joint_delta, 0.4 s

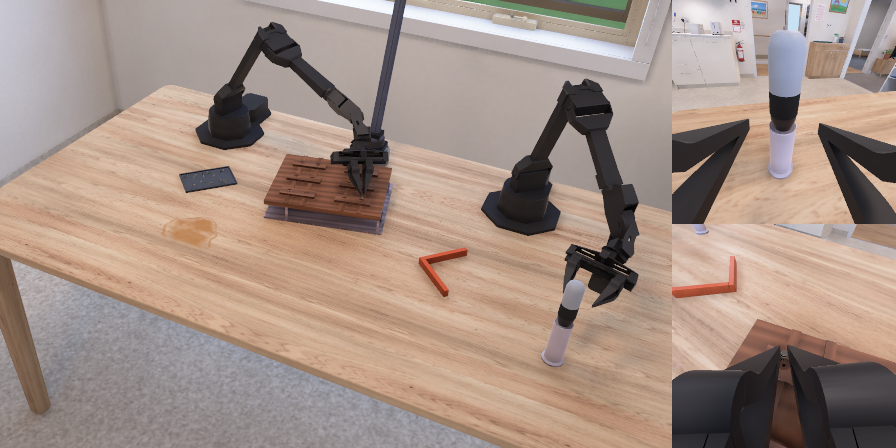R joints 77 33 80 -53 41 72, 302 86 94, 63 40 -66, 59 -81 8, 6. L joints -42 17 113 97 55 52, 524 667 143, 92 -27 -29, -28 -96 -1, 62. Camera 1721 614 1085, -74 -31 -59, -42 91 4

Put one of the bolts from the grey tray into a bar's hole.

R500503508490490513494
